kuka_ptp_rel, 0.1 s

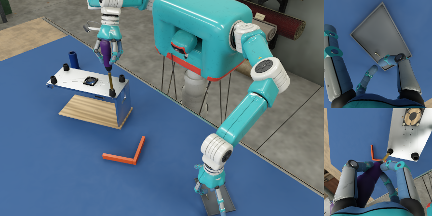R joints 105 28 -57 75 -96 92 83, 539 12 317, 33 21 -92, -92 27 -27, 23, tips 0 -22 120, 16 0 118, 0 14 118, -20 0 120. L joints 89 68 -112 60 -61 66 157, 546 512 45, -1 0 -100, -91 41 0, 7, tips 0 10 112, 96 0 108, 0 -10 111, -96 0 109. Torso joints 352. Base. Camera 1054 800 910, -53 -53 -66, -71 70 1

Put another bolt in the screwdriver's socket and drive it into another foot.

R: PTP_REL {A1 -0.15, A2 0.09, A3 -0.04, A4 0.32, A5 -0.05, A6 -0.07, A7 0.17}
R: GRIP(8.3)
L: GRIP(6.9)
